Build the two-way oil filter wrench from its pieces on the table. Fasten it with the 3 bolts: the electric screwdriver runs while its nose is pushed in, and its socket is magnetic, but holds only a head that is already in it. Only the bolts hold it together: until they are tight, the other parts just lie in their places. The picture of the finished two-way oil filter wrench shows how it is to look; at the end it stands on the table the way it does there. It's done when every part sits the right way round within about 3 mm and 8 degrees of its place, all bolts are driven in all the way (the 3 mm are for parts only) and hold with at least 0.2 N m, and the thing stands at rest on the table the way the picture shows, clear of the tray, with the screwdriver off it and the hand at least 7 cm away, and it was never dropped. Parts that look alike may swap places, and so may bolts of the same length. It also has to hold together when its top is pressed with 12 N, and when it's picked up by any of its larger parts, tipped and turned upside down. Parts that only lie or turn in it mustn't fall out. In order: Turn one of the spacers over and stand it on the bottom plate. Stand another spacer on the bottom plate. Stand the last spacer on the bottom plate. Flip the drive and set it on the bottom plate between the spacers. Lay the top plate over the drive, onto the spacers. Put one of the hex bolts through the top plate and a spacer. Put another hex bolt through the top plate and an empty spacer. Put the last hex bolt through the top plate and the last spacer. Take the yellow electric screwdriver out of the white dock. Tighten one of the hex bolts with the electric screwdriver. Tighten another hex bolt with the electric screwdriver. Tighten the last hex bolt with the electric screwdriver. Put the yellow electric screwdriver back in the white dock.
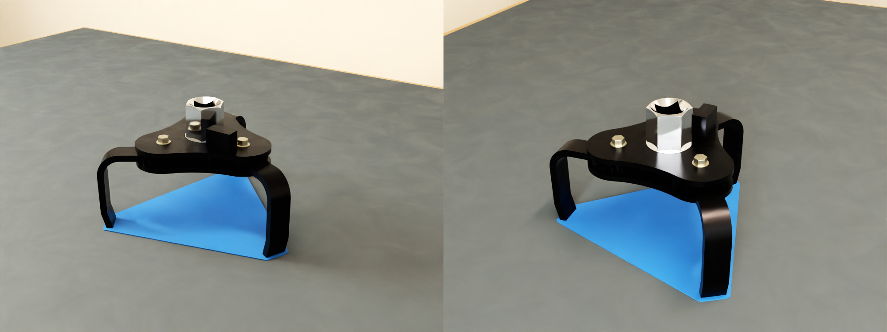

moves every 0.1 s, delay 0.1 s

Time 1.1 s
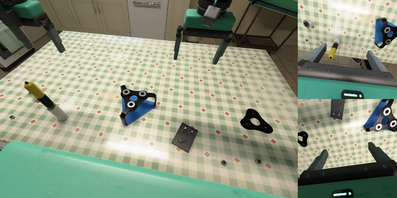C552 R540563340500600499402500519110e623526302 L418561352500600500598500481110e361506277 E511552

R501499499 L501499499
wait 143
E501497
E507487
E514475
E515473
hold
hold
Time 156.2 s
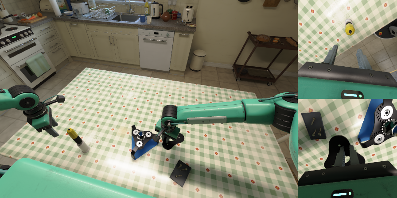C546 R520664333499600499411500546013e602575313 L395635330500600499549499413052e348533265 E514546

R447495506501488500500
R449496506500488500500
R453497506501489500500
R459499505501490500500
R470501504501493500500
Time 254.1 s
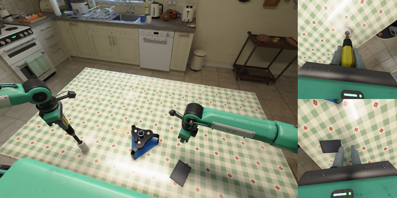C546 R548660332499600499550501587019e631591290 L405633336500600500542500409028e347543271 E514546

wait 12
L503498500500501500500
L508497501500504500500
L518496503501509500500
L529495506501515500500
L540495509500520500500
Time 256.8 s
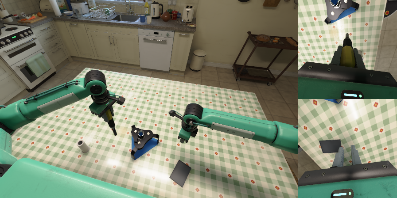C546 R548661332499600499550501587019e630592289 L461629343500600499443500418028e377594317 E514546

L551495484500527499500e538492538
L547496484500525499500e539496533
L542497486500522499500e537493529
L532500488500517500500e529493521
L522502492500511500500
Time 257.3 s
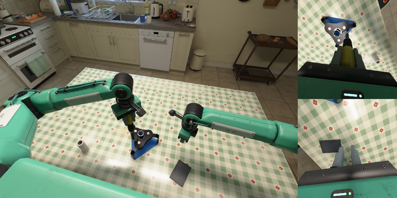C546 R548660331499600499550501587019e630591289 L485628336501600499413500450028e395590333 E514546

L512503495500506499500
L505503497500503499500
L501501498500501500500
hold
hold
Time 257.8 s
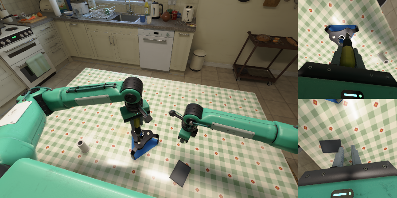C546 R548661331499600499550501587019e630592289 L490630334501600499409500458028e398592334 E514546

hold
hold
hold
hold
hold
hold
hold
L500498499
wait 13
L500500499
L500503500
L500506500
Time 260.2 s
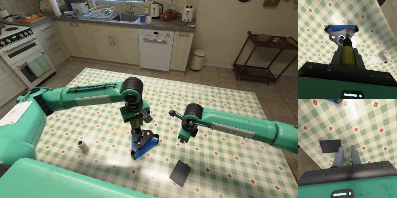C546 R548661331499600499550501587019e630592289 L490631334501600499410500457028e398592334 E514546

L500506499
L500505499
L500504499
L500503499
L500503498
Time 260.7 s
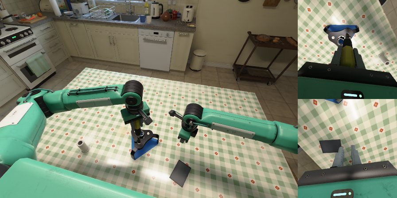C546 R548661331499600499550501587019e630592289 L490635335501600499410500457028e398594333 E514546

L500504499
hold
L500502499
hold
hold
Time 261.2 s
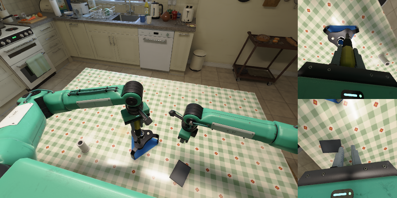C546 R548661332499600499550501587019e630592290 L490635335501600498410500457028e398594333 E514546

L500503499
hold
L500502499
hold
L500502499
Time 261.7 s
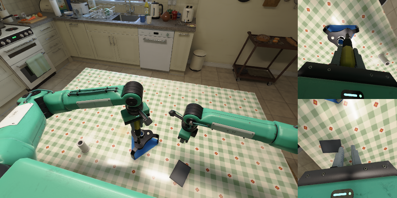C546 R548661332499600499550501587019e630592290 L489635335501600499410500457028e398594333 E514546

L500503499
hold
hold
hold
hold
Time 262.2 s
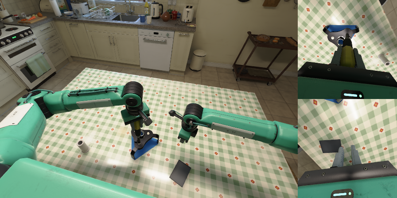C546 R548661332499600499550501587019e630592289 L489636335501600499410500457028e397594333 E514546

L500500499
L501501499
L501502499
hold
L500502499
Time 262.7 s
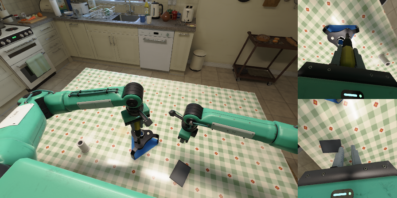C546 R548661332499600499550501587019e630592289 L490637335500600499410500457028e398595333 E514546

hold
hold
hold
hold
hold
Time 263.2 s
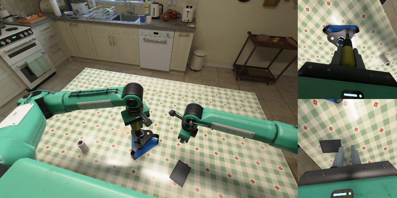C546 R548661332499600499550501587019e630592289 L490637335500600499410500457028e398595333 E514546

Le502512496
L500502499
hold
hold
hold
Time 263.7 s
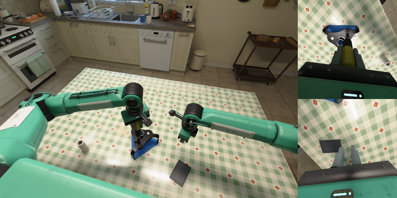C546 R548661332499600499550501587019e630592290 L489637335500600499410500457028e398597332 E514546

L500502499
hold
L500503499
hold
hold
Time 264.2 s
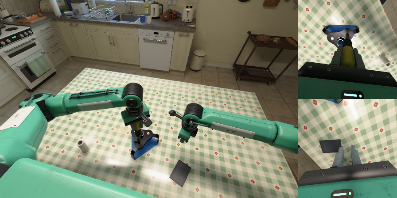C546 R548661332499600499550501587019e630592290 L489637335500600499410500457028e398598332 E514546

hold
hold
L500502499
L500503499
hold
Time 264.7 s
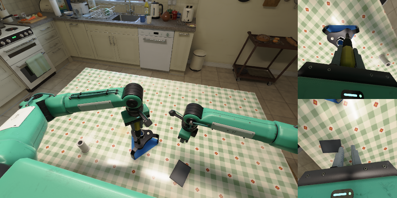C546 R548661332499600499550501587019e630592290 L490638335500600498410500457029e398598332 E514546

hold
hold
L500502499
hold
L500503499
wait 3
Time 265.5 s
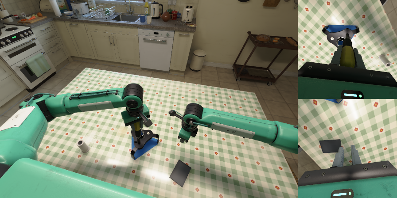C546 R548661332499600499550501587019e630592290 L490638335500600499410500457029e398598332 E514546

hold
hold
L500503499
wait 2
L500502499
L500500499
L500498499
L500494499
L501489499
L501484499
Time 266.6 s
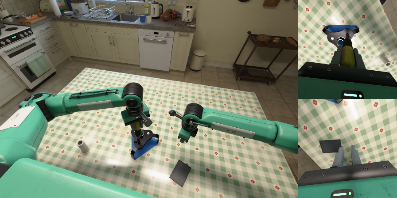C546 R548661332499600499550501587019e630592289 L490636334500600498410500457029e398597332 E514546

L502481499
L507483499e508488510
L514486500e514483515
L522490505
L526495511
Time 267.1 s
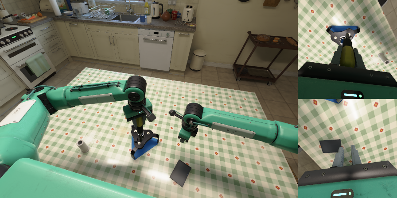C546 R548660332499600499550501587019e630591289 L495629336501600499410500457029e404591337 E514546

L523498516
L517499520
L509499522
L504499521
L501499516
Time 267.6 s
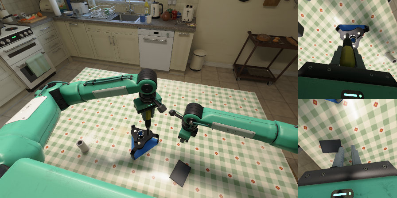C546 R548660331499600499550501587019e630591289 L502629346500600498410500457029e411590340 E514546

L500499510
L500499504
hold
hold
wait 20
L499501499
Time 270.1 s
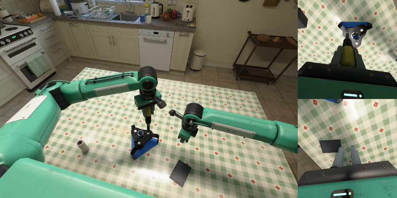C546 R548660331499600499550501587019e630591289 L503629349501600499410500457029e411590340 E514546

L499505499
L499507499
L500506498
L500505498
L500504499
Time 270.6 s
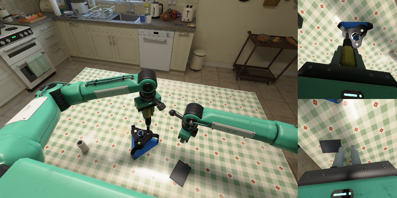C546 R548660331499600499550501587019e630591289 L502633349501600499410500457029e411592340 E514546

L500503499
L500503499
L500504499
hold
hold
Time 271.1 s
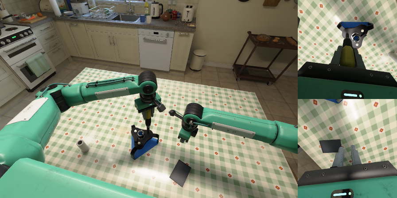C546 R548660332499600499550501587019e630591290 L502635349500600499410500457029e411593340 E514546

L500502499
L500503499
hold
hold
hold
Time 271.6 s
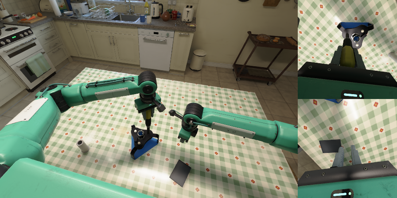C546 R548660332499600499550501587019e630591290 L502635349500600498410499457029e411593340 E514546

hold
L501503498
hold
hold
hold
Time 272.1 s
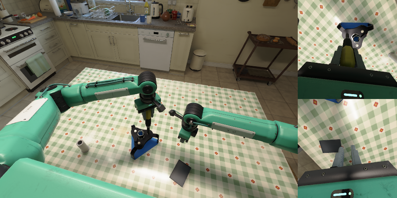C546 R548660332499600499550501587019e630591290 L502635349500600498410499457029e411593340 E514546

L501503500
hold
hold
hold
hold
